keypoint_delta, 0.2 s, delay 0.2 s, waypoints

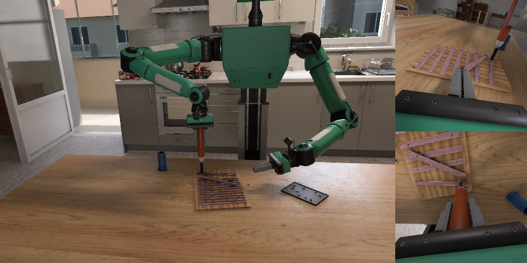R -4 443 1175, 0 100 0, -100 0 -4, 30. L 216 527 1063, -97 21 -13, -13 0 99, 2. Base. Camera 606, -1 32 95, 100 4 0

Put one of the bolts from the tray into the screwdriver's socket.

R500504501470500498529500501 L500500499500501497499501506 B500500500
